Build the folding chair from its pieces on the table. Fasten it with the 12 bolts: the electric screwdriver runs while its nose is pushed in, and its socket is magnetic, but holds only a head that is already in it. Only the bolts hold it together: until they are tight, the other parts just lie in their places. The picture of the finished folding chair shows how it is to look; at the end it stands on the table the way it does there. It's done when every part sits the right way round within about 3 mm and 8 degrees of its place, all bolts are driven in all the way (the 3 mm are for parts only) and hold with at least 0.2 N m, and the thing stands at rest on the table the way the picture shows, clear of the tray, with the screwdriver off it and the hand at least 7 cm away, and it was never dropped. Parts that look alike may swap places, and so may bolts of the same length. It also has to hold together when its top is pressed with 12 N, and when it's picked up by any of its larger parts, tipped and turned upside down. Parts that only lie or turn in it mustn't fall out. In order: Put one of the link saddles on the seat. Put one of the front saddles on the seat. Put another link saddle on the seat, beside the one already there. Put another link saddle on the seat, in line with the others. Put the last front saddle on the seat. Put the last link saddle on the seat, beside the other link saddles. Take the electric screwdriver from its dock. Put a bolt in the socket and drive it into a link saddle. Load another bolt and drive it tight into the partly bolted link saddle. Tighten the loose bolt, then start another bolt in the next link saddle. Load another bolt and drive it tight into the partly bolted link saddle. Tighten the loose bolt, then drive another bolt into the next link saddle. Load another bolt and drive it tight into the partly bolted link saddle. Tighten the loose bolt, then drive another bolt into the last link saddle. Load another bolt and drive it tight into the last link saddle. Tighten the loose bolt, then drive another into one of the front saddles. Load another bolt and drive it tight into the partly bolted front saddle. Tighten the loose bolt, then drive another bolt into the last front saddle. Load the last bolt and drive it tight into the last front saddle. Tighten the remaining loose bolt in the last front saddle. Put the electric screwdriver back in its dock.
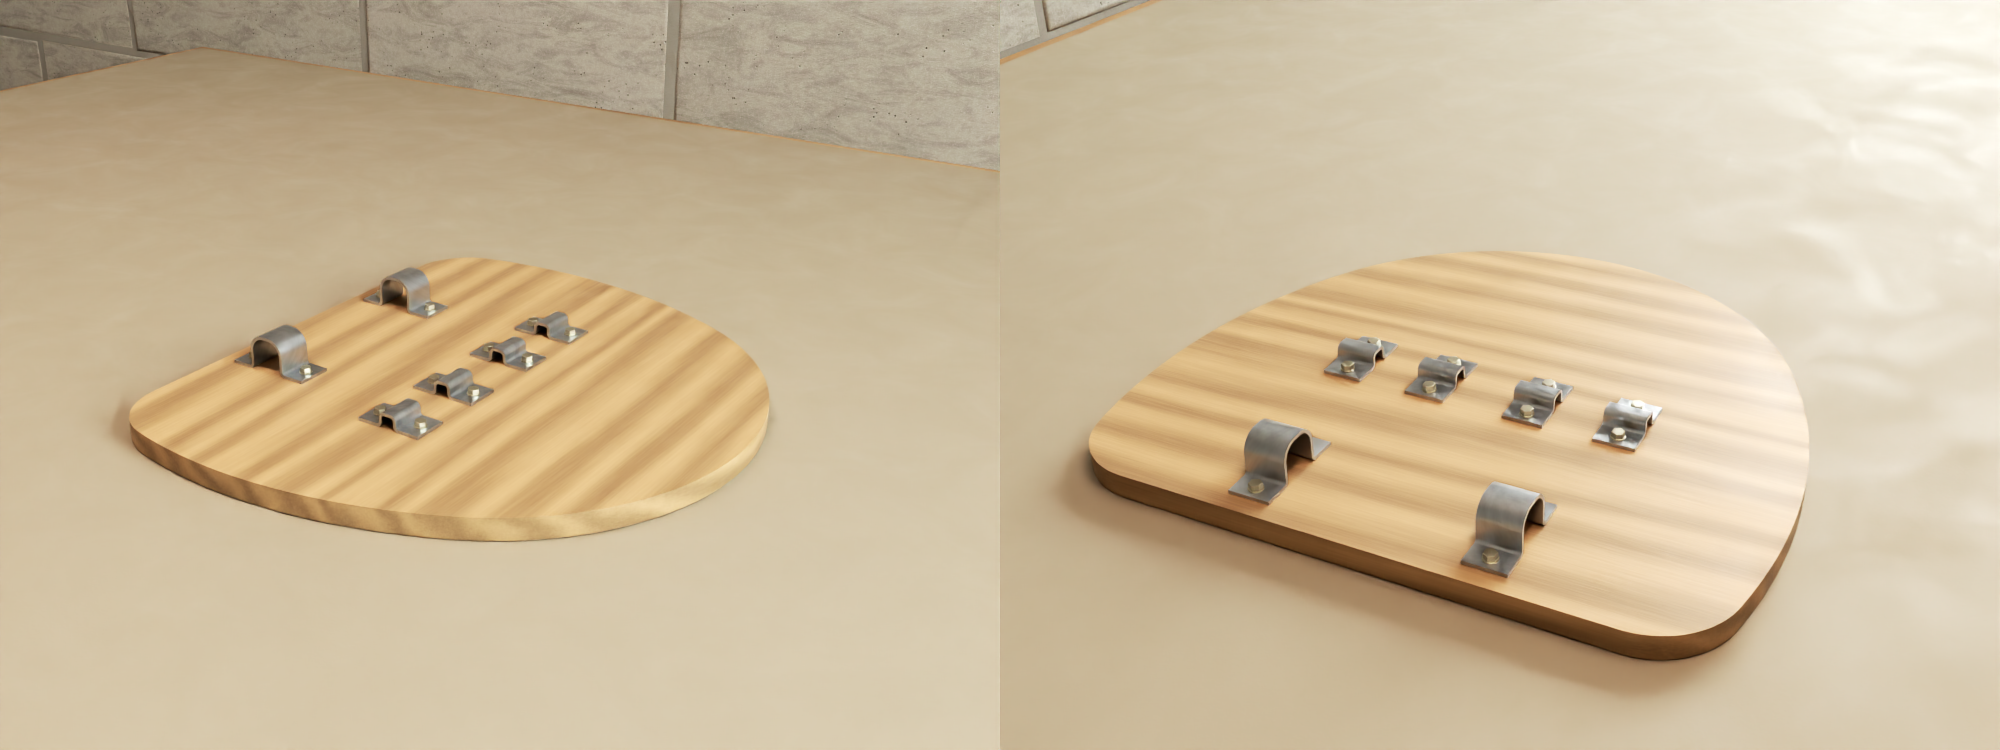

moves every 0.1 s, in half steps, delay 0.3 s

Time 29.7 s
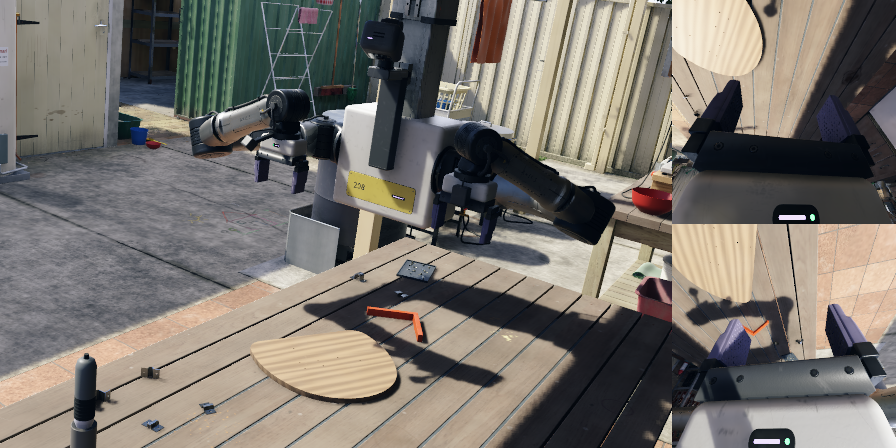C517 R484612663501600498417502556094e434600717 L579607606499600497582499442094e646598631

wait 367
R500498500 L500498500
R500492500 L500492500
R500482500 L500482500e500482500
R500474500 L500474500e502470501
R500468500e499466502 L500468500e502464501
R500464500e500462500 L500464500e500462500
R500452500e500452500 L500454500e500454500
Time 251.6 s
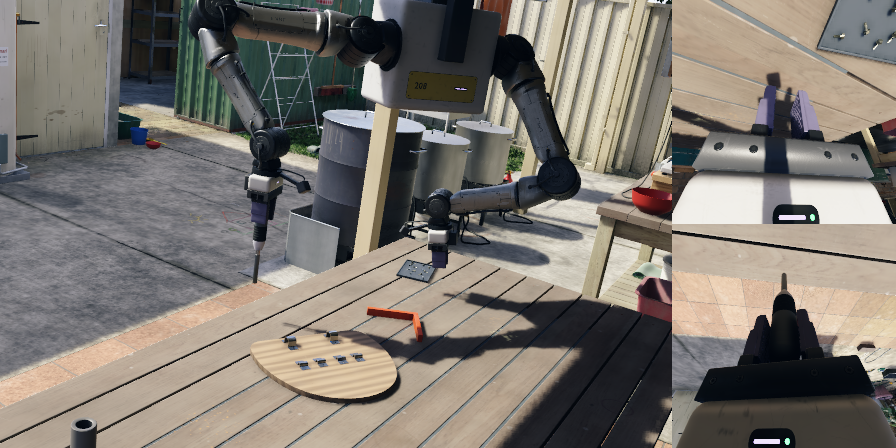C517 R473637674501600501472501404032e432527702 L597680758521598497543493590023e660602731

L494510531516568492500e479520514
L493510532517566491500e476518515
L493508532517566491500e477520517
L491506531519568492500e471514505
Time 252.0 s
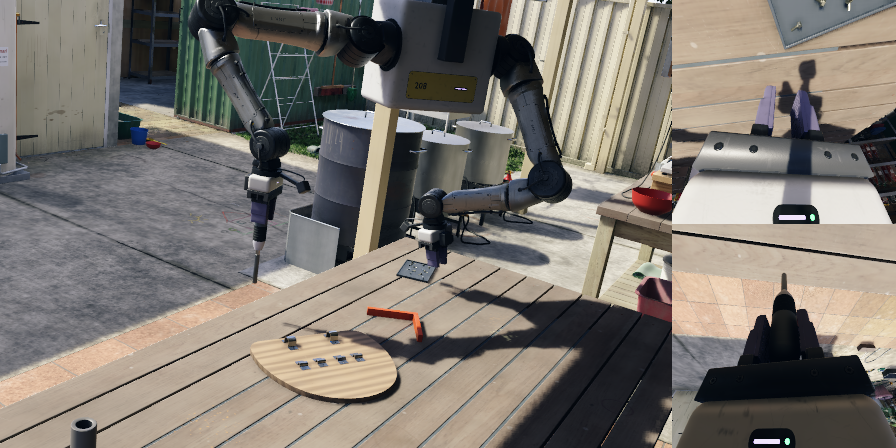C517 R472637674501600501472501404032e432527702 L597681765525597496581481556023e655605732

L494506531519568492500e467510500
L495504529520566490500e474514511
L494504531520566490500e485518523
L494504531522566491500e487520527
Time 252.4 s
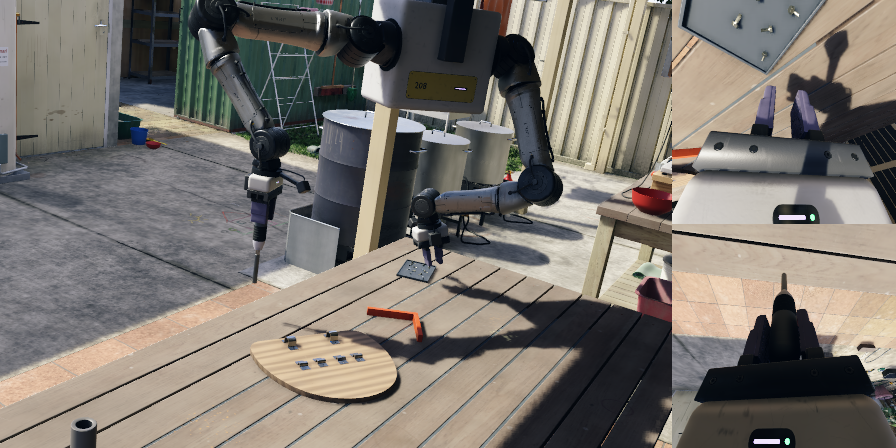C517 R473637674501600501472501404032e432527702 L597683772529595495595471508023e648608734

L494502531523566490500e487518527
L493502530523566490500e487518527
L493500532524564491500e487518527
L496500532526564489500e488518529
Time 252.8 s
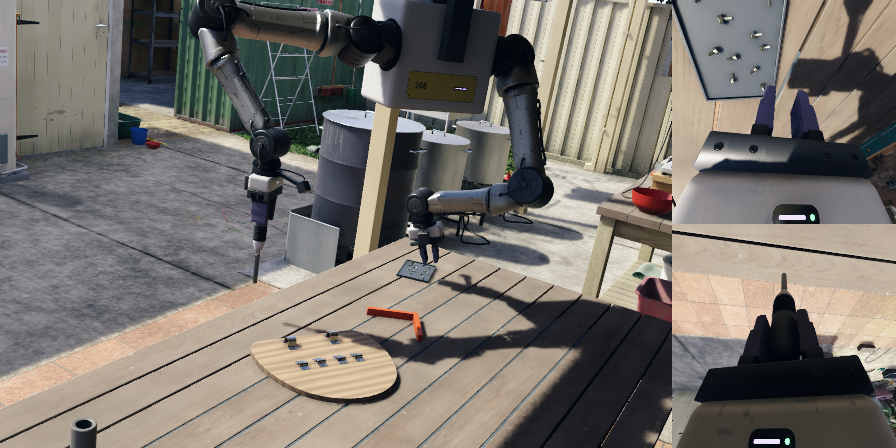C517 R473637674501600501472501404032e432527702 L597683778533594494584468457023e645612739

L496502532526564489500e487516530
L494506531527564491500e487516530
L494512531527564491500e486516532
L495516529527562491500e484516533
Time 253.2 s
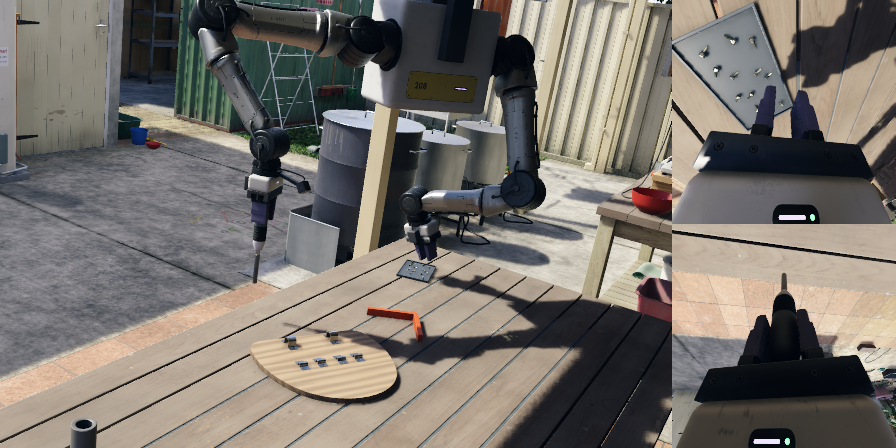C517 R473637674501600501472501404032e432527702 L596683783537593494551474418023e642616746

L495518526526556492500e486514532
L495518519520544493500e488512526
L496514515515532494500e490508520
L497508508510520497500
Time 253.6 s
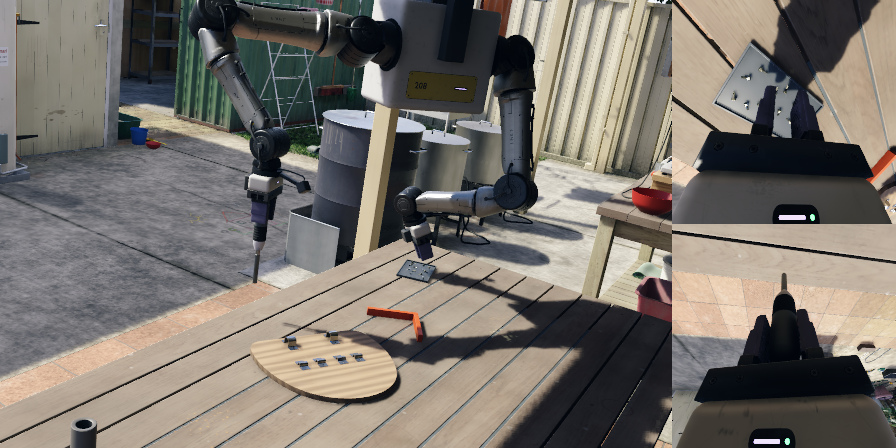C517 R473637674501600501472501404032e432527702 L595686789541591495507491401023e639619752

L498502503
hold
hold
hold
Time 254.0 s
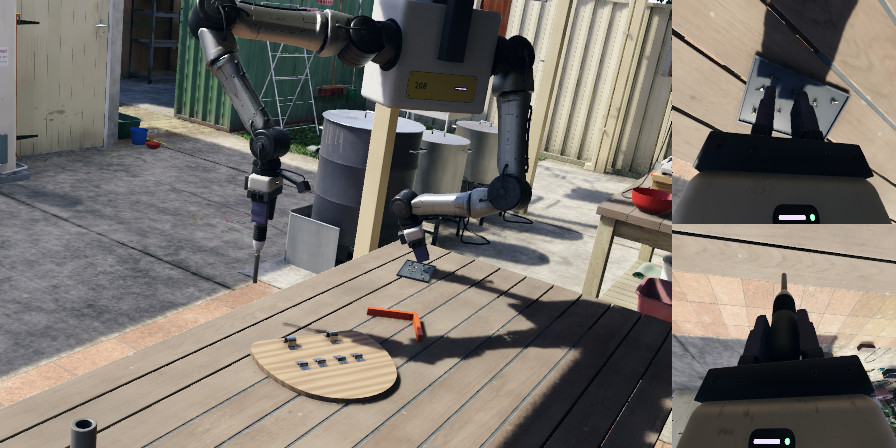C517 R472637674501600501472501404032e432527702 L594688791543590495486501401023e637620755

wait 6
L500500500500500500494
hold
L500502500
L500506500
L499508502500500500494
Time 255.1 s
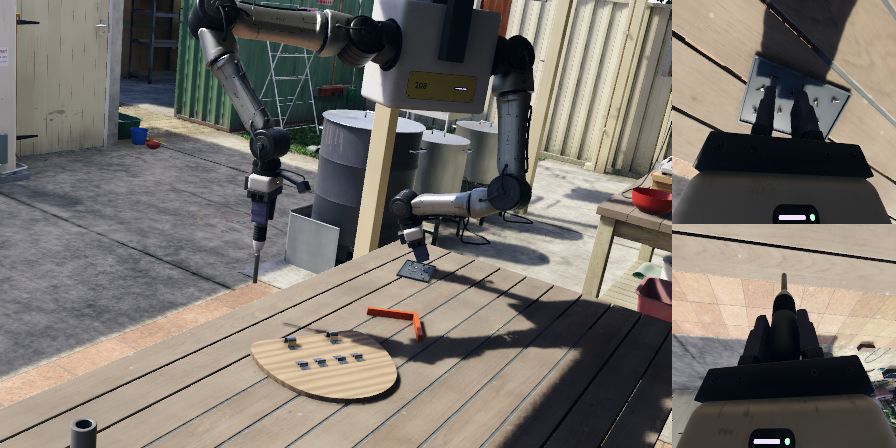C517 R473637674501600501472501404032e432527702 L594688791543590495487501401023e637620755

L497508500
L497508500
L500510500e500502510
L500512500
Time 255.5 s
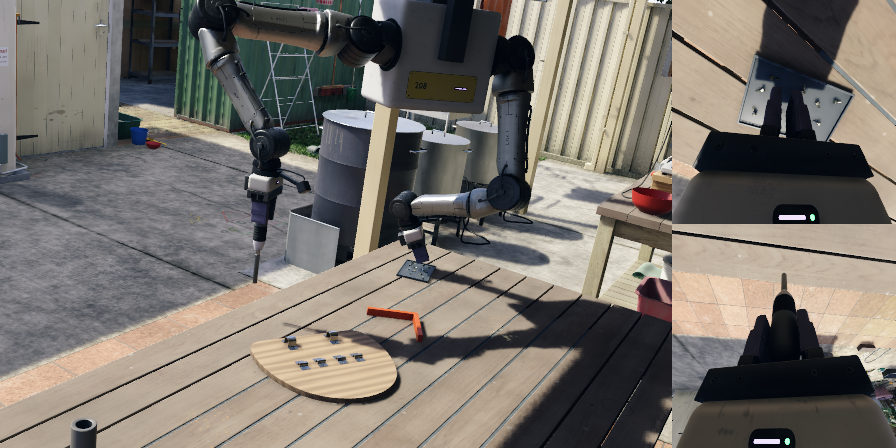C517 R473637674501600501472501404032e432527702 L594690791543590495487501401011e637620755

L500512500
L497510500500500500503
L498508499
L500504500
